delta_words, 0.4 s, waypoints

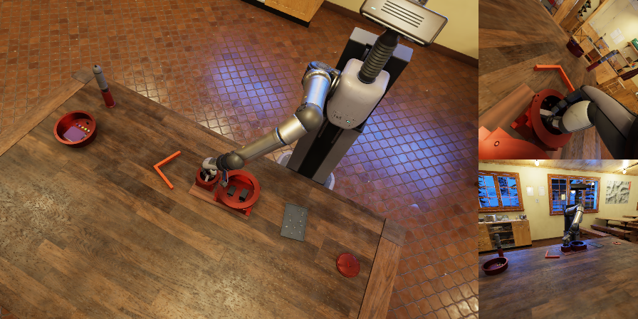R -18 1105 588, -5 100 -5, -89 -2 45, 1, tips 13 30 104, 13 49 105, 6 37 56, -9 35 50. Base. Camera 1168, 9 85 52, 100 -10 0

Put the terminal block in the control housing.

R left 1 down 9 tipaway 1 tipright 1 close 1t500505499i501495498m500500500r500500500 B500500500
